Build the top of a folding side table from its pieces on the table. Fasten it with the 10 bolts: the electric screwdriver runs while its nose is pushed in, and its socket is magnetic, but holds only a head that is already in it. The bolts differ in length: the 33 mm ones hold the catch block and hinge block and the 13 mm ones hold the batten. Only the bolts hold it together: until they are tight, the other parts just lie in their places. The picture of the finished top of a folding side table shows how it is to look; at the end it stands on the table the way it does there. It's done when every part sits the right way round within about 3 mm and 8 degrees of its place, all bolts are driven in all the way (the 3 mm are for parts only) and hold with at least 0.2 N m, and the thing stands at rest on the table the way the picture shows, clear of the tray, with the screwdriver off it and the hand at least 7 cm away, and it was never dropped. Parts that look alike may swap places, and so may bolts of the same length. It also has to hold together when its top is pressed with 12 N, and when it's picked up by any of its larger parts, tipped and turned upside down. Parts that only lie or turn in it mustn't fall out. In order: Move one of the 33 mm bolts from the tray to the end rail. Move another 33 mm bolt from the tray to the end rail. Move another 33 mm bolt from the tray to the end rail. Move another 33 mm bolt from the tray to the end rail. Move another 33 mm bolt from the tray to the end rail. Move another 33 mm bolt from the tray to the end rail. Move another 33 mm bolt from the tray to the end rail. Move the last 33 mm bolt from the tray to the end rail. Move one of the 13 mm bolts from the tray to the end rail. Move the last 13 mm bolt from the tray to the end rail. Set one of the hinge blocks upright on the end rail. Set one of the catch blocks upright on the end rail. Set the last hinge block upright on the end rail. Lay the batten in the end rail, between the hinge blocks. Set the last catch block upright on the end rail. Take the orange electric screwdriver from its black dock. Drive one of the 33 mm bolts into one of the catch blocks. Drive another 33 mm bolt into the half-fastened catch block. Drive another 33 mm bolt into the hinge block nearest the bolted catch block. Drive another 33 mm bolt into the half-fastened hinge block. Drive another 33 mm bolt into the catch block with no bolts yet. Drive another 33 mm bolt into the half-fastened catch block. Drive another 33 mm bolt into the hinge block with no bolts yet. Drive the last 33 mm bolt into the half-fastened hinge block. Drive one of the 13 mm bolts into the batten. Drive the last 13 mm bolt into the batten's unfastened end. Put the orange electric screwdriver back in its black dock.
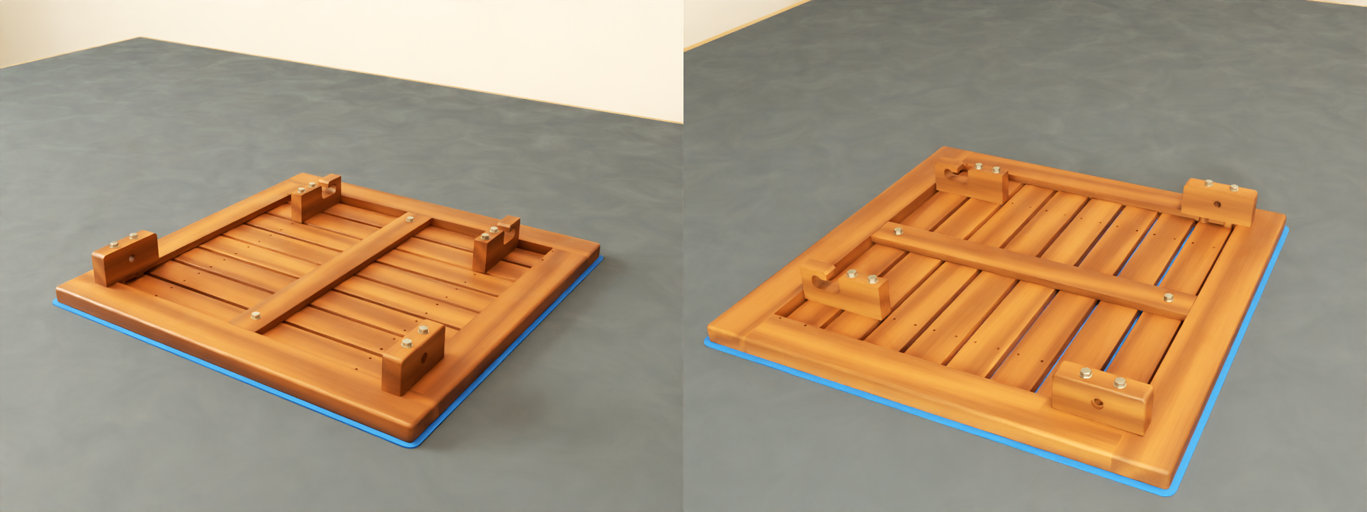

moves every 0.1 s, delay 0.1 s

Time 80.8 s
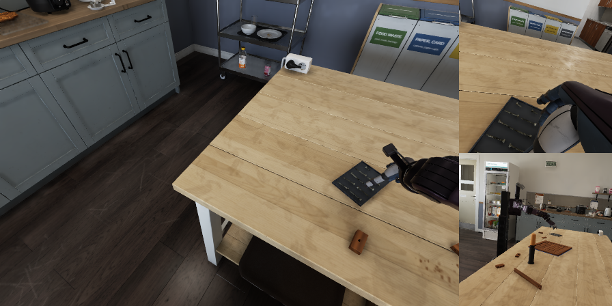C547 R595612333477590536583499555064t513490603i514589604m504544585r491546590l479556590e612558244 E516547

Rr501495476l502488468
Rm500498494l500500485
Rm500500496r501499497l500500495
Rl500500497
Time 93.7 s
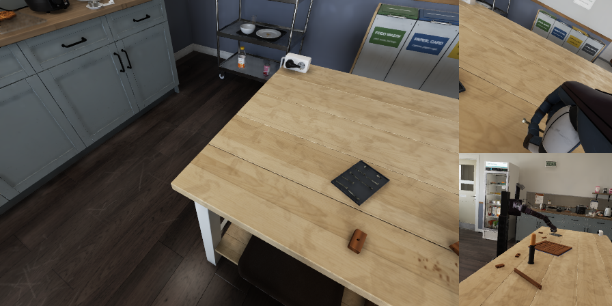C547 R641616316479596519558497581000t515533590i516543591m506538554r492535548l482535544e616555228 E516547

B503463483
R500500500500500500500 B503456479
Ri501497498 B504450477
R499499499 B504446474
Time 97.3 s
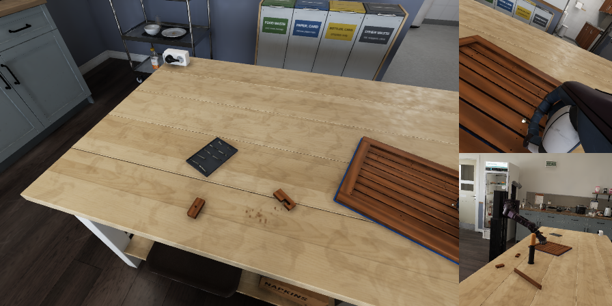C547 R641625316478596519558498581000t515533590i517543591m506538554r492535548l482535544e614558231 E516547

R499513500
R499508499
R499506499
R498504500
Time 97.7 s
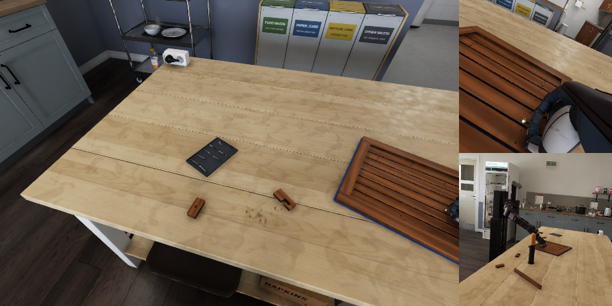C547 R642631316478596519559498581000t515533590i517543591m506538554r492535548l482535544e614561233 E516547

R498503500
R499502500
R499501500t501503499i500498499
R498501499t500501500i500499500
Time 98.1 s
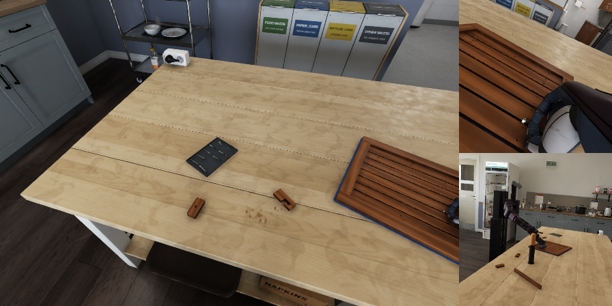C547 R642632316478596519559498581000t515533590i517543591m506538554r492535548l482535544e613562234 E516547

Rt500499500i500501500
R501500498t500497500i500503500
R504499498
R505499499t500499500i500504500m500499503r500499502l500499502
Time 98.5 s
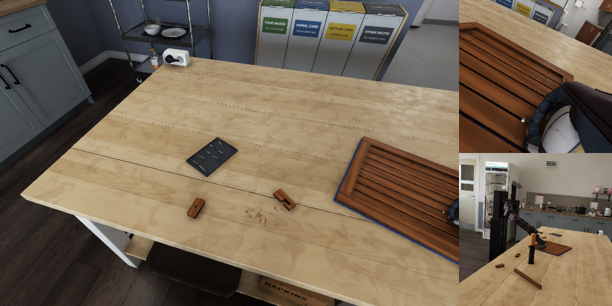C547 R642632316478596519559498581000t515531590i516545591m506538554r492535548l482535544e613562234 E516547

R504499500t499500500i499503500m500499505r500499504l500499503
Rm500499506r500499503
R499499498m500500505
R496499495r500500502l500500501
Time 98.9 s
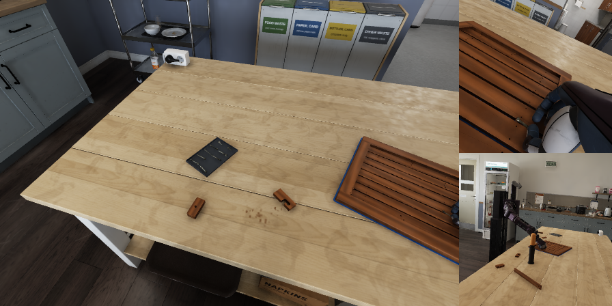C547 R644632316478596519559498581000t515530590i515549592m506536560r492534551l482534547e613563234 E516547

R494499493l500500501
R495499495l500500501
Rr500500502l500500501
Rl500500501
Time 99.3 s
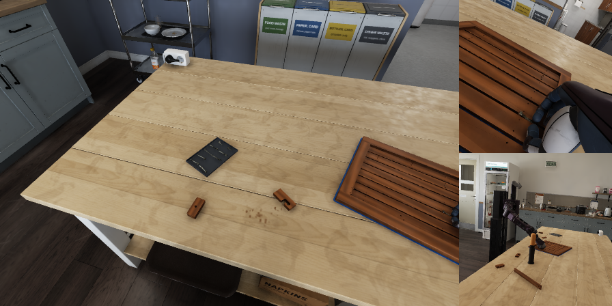C547 R643632314478596519559498581000t515530590i515549592m506537562r492534553l482534548e614562232 E516547

Rr500500502l501499502
Rm500500501
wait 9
Rt500497500i500503500
R499497500
R500494501
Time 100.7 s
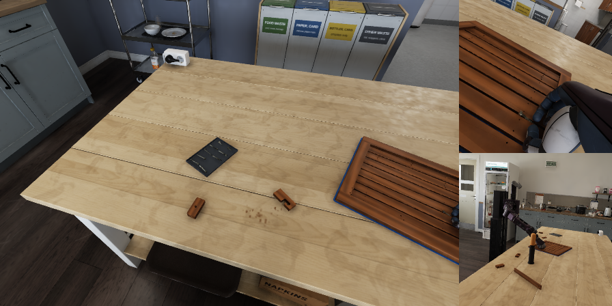C547 R643632314478596519559498581002t515529590i515550592m506537563r492534555l482533550e614562232 E516547

R500490501
R499486501t500499500
R498479500
R496472501
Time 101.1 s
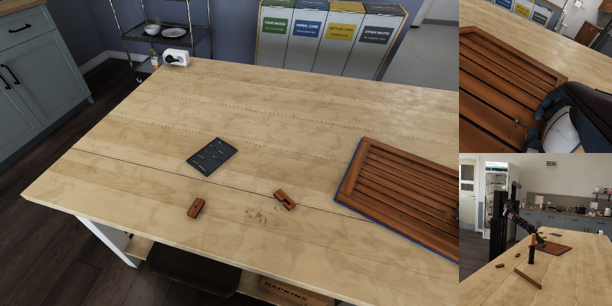C547 R643628314478596519559498581004t514527590i515552592m506537563r492534555l482533550e614561231 E516547

R486472505500502501500
R474475512501503502500e501486497
R465481517502505502500
R459487520502506502500
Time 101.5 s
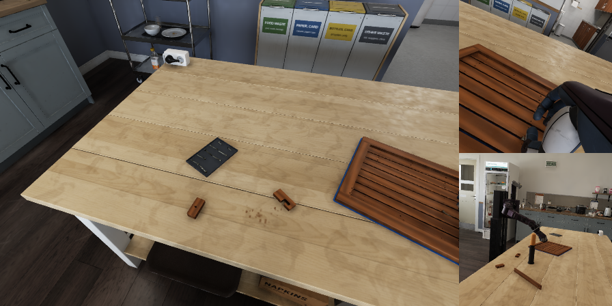C547 R636617318477595521561497579005t514527590i515552592m506537563r492534555l482533550e615556229 E516547

R457493521502506503500
R457495522503506503500
R457498521503506503500
R457501520503506503500
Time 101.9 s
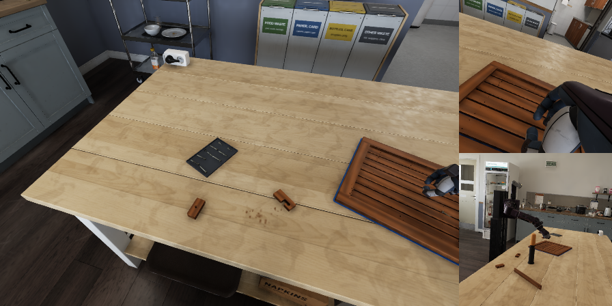C547 R618614327476593526568497573005t514527590i515552592m506537563r492534555l482533550e614555233 E516547

R458504520502506503500e495504523
R459506520502506503500
R463506518502506502500
R468506515502505502500
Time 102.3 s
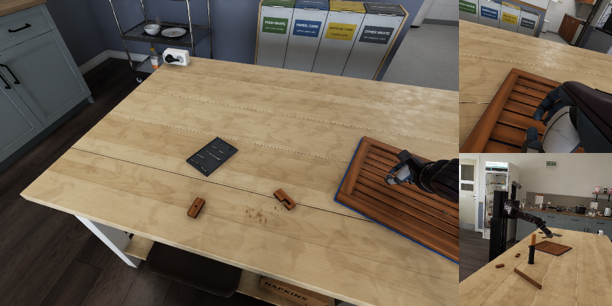C547 R601615336475591532575497567005t514527590i515552592m506537563r492534555l482533550e612557242 E516547

R473505512502504502500
R480504509502503501500
R489502505
hold
